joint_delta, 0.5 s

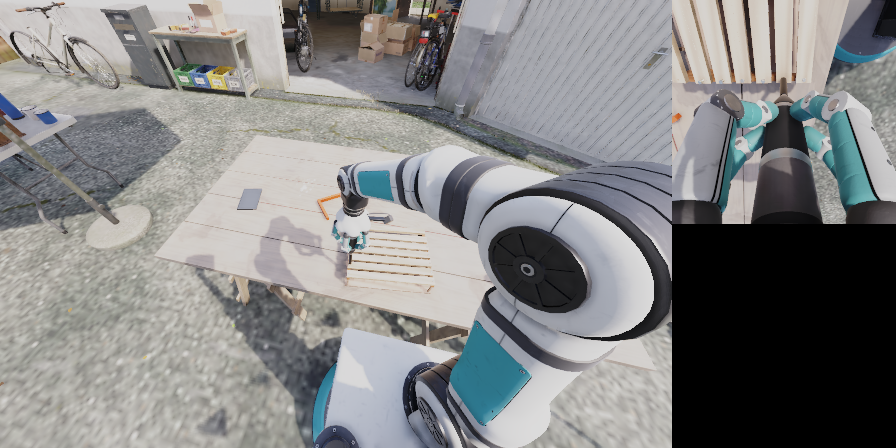R joints -34 9 118 0 54 -98, 421 246 983, -1 -2 -100, -68 73 0, 28, tips 0 -22 145, 22 -7 145, 13 18 145, -13 18 144, -21 -7 145. Torso joints 637. Base. Head 13 51. Camera 15 205 1577, 61 14 -78, 22 -97 0

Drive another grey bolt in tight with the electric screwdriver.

R492504495499501509486t503526483i463517468m479465466r523472472l530509478 B500500500
